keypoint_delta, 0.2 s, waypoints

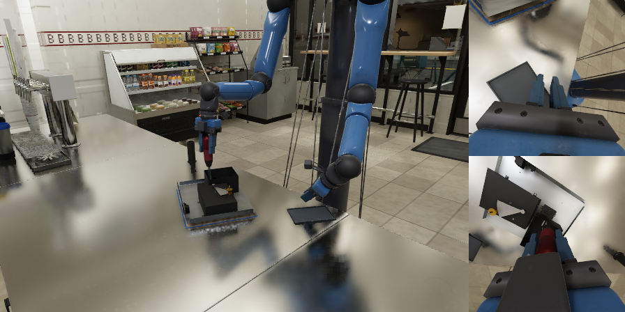R -117 404 1165, -9 99 -13, -82 0 57, 36. L 247 536 1017, -40 72 56, 59 -26 76, 16. Base. Camera 597, -1 35 94, 100 3 0

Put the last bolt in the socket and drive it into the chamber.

R501502501470501520528501480 L500500500501500500501500500 B500500500
